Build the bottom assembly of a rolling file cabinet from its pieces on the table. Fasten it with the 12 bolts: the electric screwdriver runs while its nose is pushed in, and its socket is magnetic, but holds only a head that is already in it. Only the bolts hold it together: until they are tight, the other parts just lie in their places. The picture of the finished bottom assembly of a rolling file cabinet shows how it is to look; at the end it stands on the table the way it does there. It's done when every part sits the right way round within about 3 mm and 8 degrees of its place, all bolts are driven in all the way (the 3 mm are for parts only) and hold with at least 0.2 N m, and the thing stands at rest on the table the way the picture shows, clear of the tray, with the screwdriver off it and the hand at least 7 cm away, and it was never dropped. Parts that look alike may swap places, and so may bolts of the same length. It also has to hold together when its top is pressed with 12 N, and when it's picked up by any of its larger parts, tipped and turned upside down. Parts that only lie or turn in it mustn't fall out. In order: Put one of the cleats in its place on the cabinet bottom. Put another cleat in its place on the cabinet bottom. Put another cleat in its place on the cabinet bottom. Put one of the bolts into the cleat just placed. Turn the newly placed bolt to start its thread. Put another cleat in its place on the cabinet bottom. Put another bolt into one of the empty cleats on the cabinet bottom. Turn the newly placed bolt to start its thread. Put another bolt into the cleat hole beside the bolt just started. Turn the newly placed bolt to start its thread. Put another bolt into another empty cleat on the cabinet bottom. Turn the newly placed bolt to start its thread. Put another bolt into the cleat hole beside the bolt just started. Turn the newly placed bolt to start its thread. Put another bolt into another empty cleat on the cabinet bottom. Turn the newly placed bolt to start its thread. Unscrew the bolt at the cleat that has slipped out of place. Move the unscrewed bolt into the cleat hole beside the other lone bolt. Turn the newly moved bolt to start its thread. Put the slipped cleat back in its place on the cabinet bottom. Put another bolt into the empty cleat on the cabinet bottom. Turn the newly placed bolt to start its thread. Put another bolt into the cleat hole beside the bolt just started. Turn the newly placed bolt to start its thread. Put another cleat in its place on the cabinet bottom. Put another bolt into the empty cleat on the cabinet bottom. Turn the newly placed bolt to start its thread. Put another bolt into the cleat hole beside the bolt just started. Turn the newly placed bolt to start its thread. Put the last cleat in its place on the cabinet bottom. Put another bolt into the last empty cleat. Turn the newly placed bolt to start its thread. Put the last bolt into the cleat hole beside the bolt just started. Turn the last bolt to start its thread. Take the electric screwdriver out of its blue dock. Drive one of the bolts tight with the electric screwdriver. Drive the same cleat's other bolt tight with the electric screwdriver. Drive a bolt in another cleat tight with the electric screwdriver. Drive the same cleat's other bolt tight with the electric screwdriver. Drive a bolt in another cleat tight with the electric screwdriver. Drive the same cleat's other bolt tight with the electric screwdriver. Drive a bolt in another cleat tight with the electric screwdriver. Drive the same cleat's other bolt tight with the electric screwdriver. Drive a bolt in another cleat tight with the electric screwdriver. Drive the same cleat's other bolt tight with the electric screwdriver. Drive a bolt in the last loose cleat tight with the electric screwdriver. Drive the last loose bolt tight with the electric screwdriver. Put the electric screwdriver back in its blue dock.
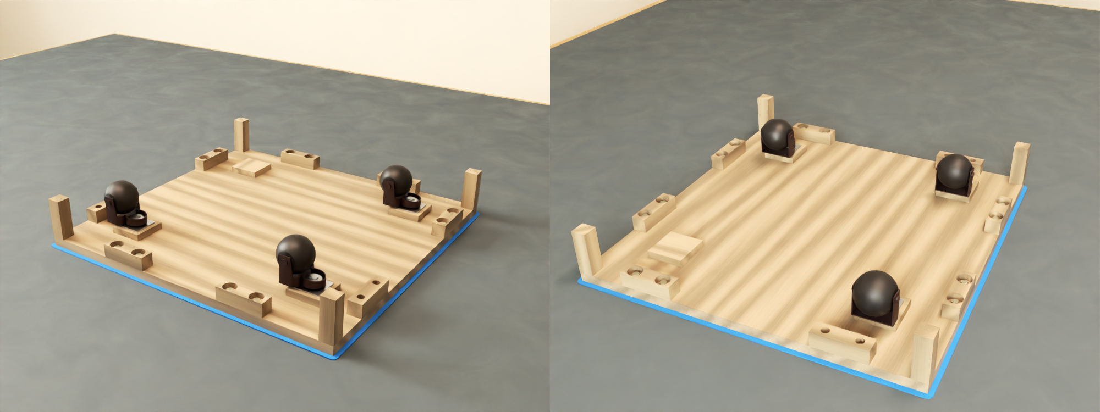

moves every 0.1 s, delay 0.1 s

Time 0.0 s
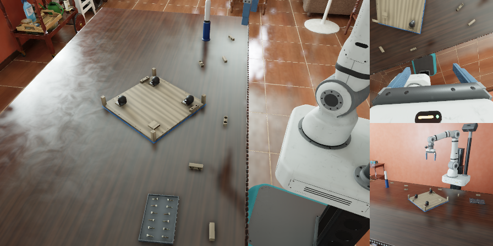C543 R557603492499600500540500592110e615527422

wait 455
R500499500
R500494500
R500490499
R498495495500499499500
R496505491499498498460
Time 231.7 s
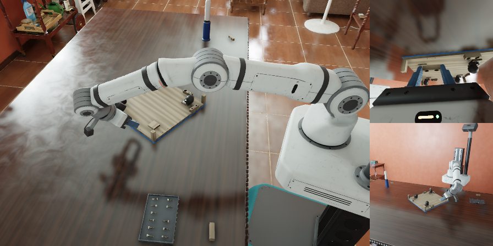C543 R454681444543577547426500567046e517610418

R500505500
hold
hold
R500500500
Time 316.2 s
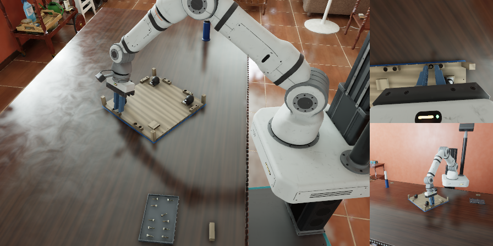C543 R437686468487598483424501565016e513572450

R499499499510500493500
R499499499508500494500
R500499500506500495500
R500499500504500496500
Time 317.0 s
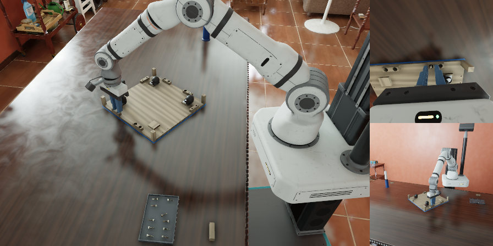C543 R436686468500600500424500565016e510574445

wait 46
R500500500500500500494
hold
R501501500500500499494
R502501500500500499496
R501502500500500500497
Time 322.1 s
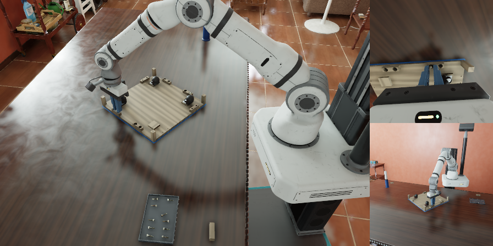C543 R436686468500600500424500565010e509574446

hold
R500502500500500500497
hold
R500501499
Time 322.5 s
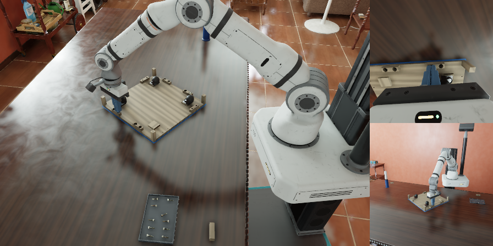C543 R436687468500600500424500565000e509574446

R500501499
R501502500
hold
R500500500
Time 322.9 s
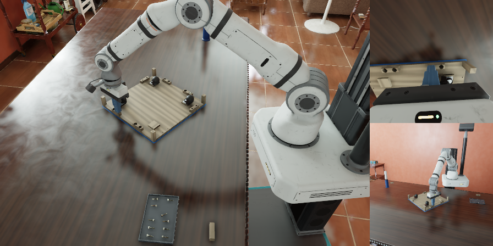C543 R436687468500600500424500565000e509574446

hold
hold
hold
hold
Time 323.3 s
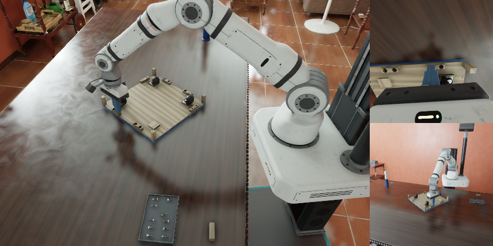C543 R436687468500600500424500565000e509575445

hold
hold
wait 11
R500501500
R500502500
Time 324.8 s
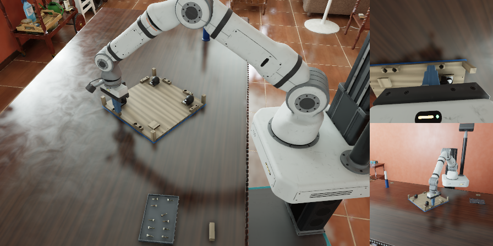C543 R436687468500600500424500565000e509575445

R499503501
hold
hold
R500503501500490500500
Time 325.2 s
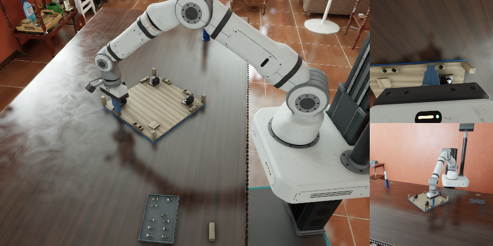C543 R436687468500600500424500565000e509575446

R500503501500474500500
R501502500500464500500
R501502500500460500500
R500502500500459500500
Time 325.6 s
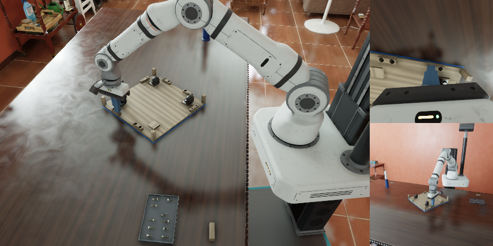C543 R436687468500600500405500531000e509575446

R500502501500460500500
R500501500500470500500
R501501499500486500500
R502501499500486500500
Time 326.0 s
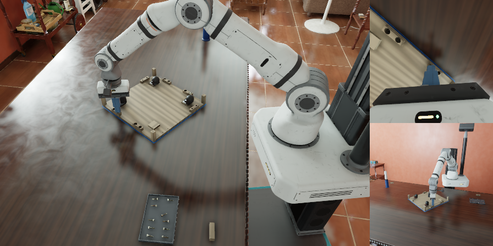C543 R436687468500600500401500483000e509575446

R501501499500474500500
R500501500500464500500
R500502500500461500500
R500502500500461500500
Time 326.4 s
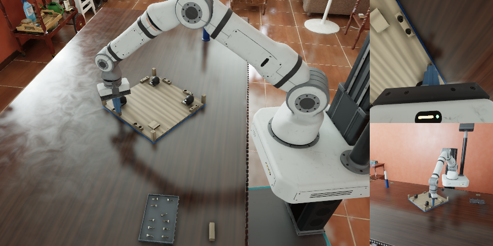C543 R436687468500600500412500452000e509575446

R500502500501461500500
R500501500501470500500
R501502500500486500500
R501501500500510500500
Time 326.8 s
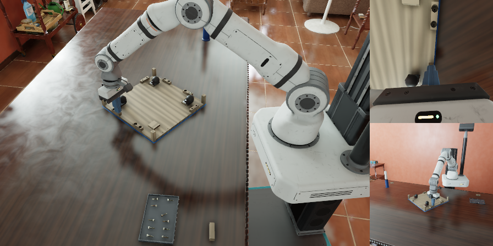C543 R436687467500600501450501413000e509574445

R500501500500534500500
R500501500500548500500
R500501500500553500500
R500501500500554500500
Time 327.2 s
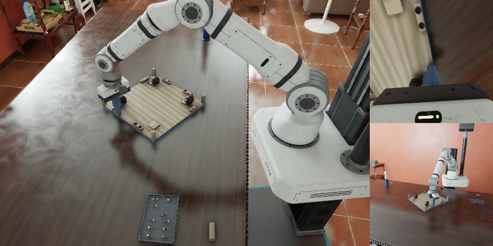C543 R436687468500600501420500440000e509574445

R500501500500553500500
R500502500500553500500
R500502500499554500500
R500502500499554500500
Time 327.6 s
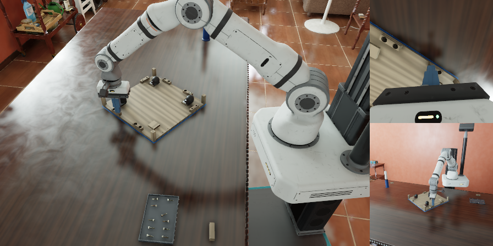C543 R436687468500600500403500523000e509575446

R501501500500553499500
R501501500500553499500
R500501500500553500500
R500501500500553500500
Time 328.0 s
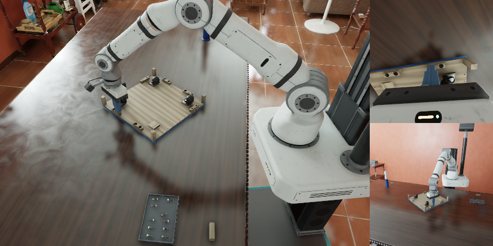C543 R436687467500600499447501585000e509575446

R500501500500554500500
R500501500500554500500
R500501500500553500500
R500502500500553500500
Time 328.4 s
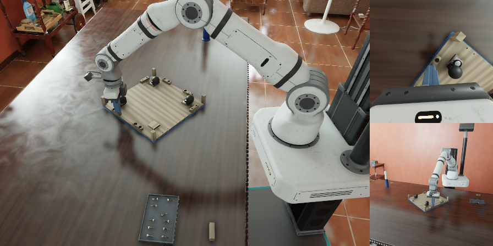C543 R436687467499600499513501599000e509575446

R500502499500553500500
R501502500500553500500
R501502500500553500500
R500502500500553500500
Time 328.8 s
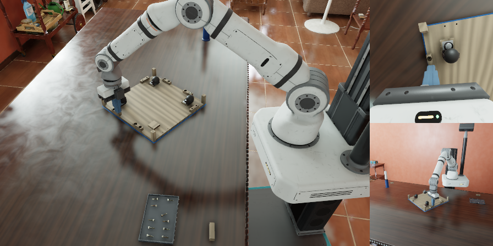C543 R436687467499600500578501562000e509574445

R500502500500553500500
R500502500500554500500
R500502500500554500500
R500502500500553500500
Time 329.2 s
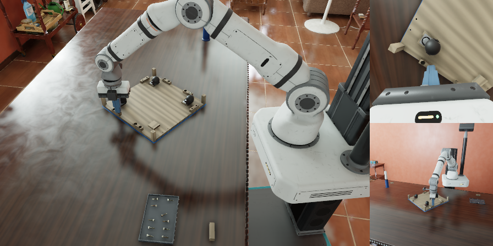C543 R436687467499600500598501479000e509575445

R500502500500553500500
R500502500500553501500
R500502500500553501500
R500502500500553500500
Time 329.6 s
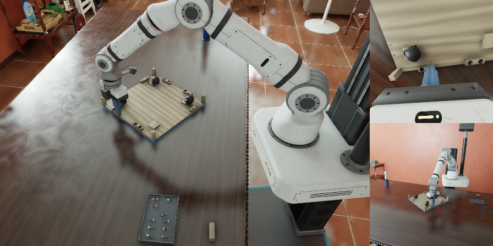C543 R436687467499600501556501417000e509574445

R500502500500553500500
R500501500500540500500
R500501501500519500500
hold
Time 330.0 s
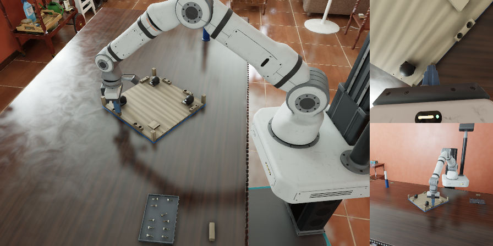C543 R436687467499600501495501400000e509575445

R500502500500501500500
hold
hold
hold
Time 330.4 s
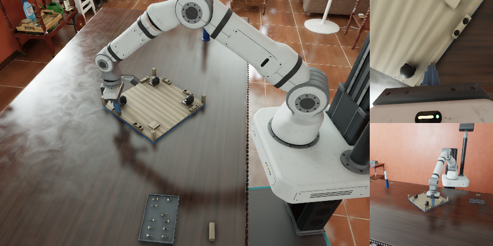C543 R436687467499600501494501400000e509575445

hold
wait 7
R500500500
R501499500
R501498500500500500514
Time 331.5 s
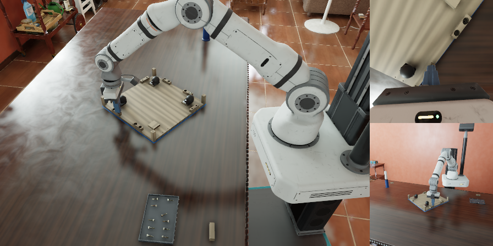C543 R436687467500600501494501400000e509574445

R500498500
hold
hold
hold
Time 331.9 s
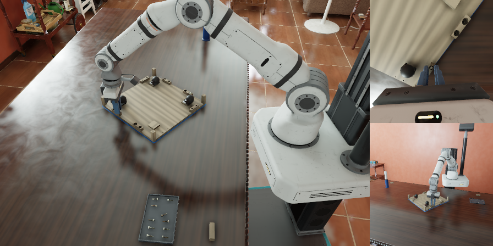C543 R436687467500600501494501400014e509574445

hold
R500501500
R500502500
R500502500
R500501500
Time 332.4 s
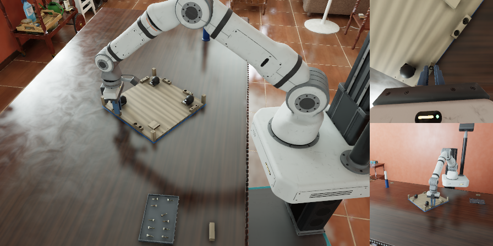C543 R436687467500600501494501400014e509575445

R500500500500500500495
hold
R500500500500500500496
R500500500500500500497
